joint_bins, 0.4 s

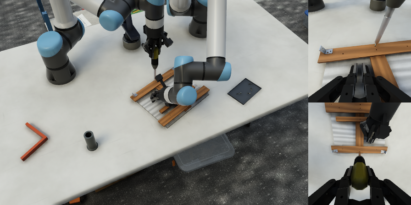R joints 41 1 109 110 91 22, 332 -12 215, 1 -1 -100, 32 -95 1, 32. L joints 28 41 84 84 63 27, 415 -45 31, -74 -13 -67, -17 99 0, 11. Camera 1210 -422 1073, -56 26 -78, 43 90 -1

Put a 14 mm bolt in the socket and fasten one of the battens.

128 129 129 130 128 128 66 128 128 128 128 128 128 31
